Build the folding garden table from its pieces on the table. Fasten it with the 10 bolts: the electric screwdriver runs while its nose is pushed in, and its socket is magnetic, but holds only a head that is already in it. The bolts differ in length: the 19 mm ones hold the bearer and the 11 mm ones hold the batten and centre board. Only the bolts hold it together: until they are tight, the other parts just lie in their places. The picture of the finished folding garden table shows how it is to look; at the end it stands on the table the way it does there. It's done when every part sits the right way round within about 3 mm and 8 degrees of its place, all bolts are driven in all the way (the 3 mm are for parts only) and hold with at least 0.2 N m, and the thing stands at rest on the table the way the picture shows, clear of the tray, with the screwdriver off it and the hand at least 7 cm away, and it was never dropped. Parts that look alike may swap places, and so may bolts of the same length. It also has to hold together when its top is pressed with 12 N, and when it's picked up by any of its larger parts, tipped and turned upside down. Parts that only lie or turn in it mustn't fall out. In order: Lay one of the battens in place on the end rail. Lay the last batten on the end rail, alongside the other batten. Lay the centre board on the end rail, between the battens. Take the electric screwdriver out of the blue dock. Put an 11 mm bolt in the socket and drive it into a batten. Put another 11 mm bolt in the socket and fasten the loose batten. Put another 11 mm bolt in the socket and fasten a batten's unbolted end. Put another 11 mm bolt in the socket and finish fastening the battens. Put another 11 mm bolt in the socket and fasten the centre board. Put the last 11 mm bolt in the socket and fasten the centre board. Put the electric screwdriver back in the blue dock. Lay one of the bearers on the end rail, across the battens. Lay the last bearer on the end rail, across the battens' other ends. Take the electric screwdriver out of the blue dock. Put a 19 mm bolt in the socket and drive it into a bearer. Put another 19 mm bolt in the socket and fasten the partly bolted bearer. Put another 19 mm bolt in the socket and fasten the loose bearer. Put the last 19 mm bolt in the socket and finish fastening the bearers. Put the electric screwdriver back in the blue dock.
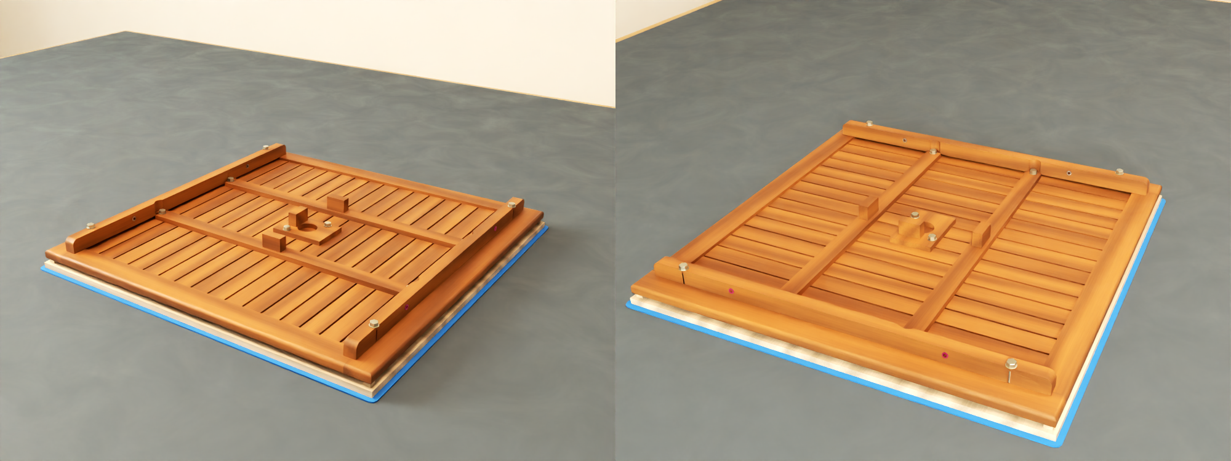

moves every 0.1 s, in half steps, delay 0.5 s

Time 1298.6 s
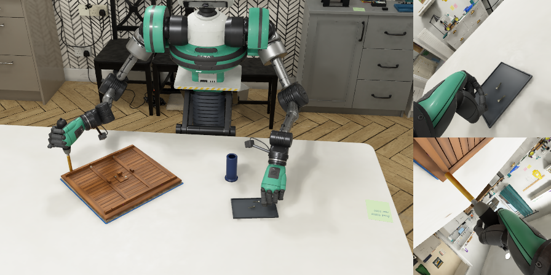C532 R359712589400503501499524403000t537565603i520537569m505535570r491529568l479528568e400714693 L548749545499600495529505596000t518461606i519449608m506456564r490457557l478458551e582706650

hold
hold
Ri501507484r498512479
Rt497508495
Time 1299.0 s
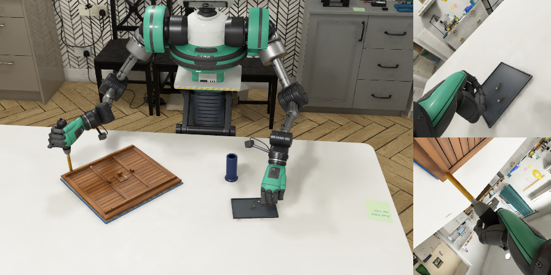C532 R359712589400503501499524403000t537565602i520537569m505535570r491529568l479528568e400714693 L548749545499600495529505596000t518461606i520449608m506456564r490457557l478458551e582706650

hold
hold
hold
hold
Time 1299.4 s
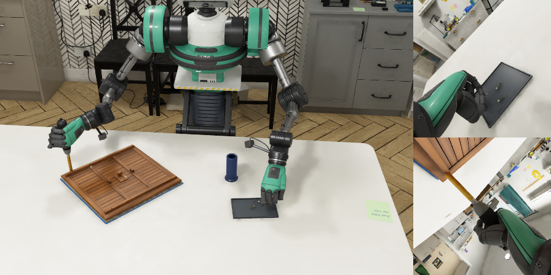C532 R360712589400503501500524403000t537565602i520537569m505535570r491529568l479528568e400714694 L548749545499600495529505596000t518461606i520449608m506456564r490457557l478458551e582706650

hold
Rt498508494l499513477
hold
hold
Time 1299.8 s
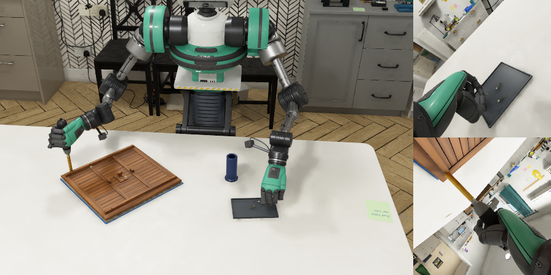C532 R360712589400503501500524403000t537565602i520537569m505535570r491529568l479528568e400714694 L548749545499600495529505596000t518461606i520449608m506456564r490457557l478458551e582706650

hold
Rt497507496i500508485
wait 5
Ri501507484m501508483l498512478
Rt497507496
hold
R503506499
R503504499 L498500499500504500500
R503498499m500508483 L497500501500508500500
R503492499t498507496 L496500502500512500500
R503486499 L493500503500516500500
R501478498i501507484 L493500503500520500500
R501470498 L494498506499520502500
R502476501 L495500508501520503500
R502486501 L494500506502518501500
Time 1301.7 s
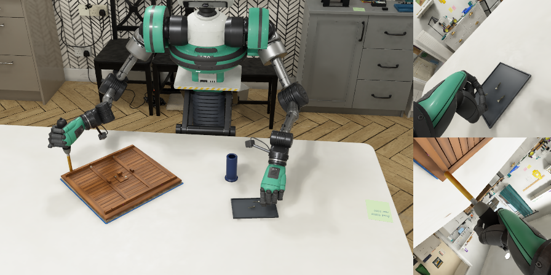C532 R360711589400503501499524403000t536566601i520538569m506536570r491529568l479528568e400714693 L547749545499600495532505595000t518461606i520449608m506456564r490457557l478458551e582706650

L493500503500518500500
R500498500m499508483 L493498503500520500500
L494500506500520500500
Rr499512480 L494498506500520500500
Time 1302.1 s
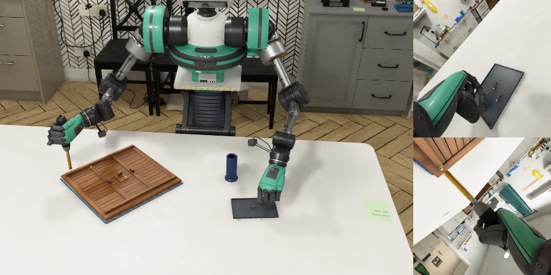C532 R360708588400503501499524403000t537565602i520538569m506535570r491529568l479528568e400714693 L546749546498600495544505589000t518461606i520449608m506456564r490457557l478458551e583705649

L493498507499520502500
R500498500 L494498506500520500500
L494500506500518500500
L493498503500518500500
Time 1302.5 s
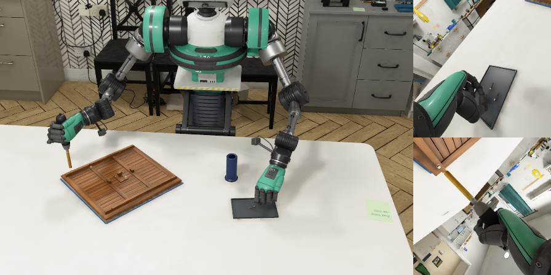C532 R360707589400503502499524403000t537565602i520538569m505535570r491529568l479528568e400714692 L544750546497600496556505583000t518461606i520449608m506456564r490457557l478458551e582704648

Rt497507496 L495500504500518500500
L495498504500520500500
Rm500508483 L492500505500520500500
Ri502507485 L492500505502520501500
